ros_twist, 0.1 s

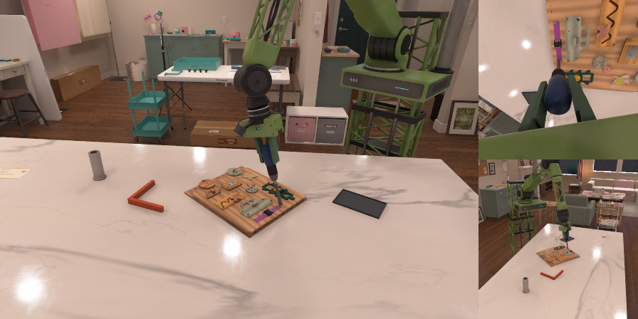R 846 44 167, -8 25 -96, 17 -95 -27, 34. Base. Camera 1478 572 593, -62 -64 -45, -72 69 0

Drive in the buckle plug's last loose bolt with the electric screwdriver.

twist: {linear: {x: 0.000, y: 0.000, z: 0.000}, angular: {x: 0.00, y: 0.00, z: 0.00}}
gripper: {position: 0.024}
cmd_vel: {linear: {x: 0.000, y: 0.000}, angular: {z: 0.00}}
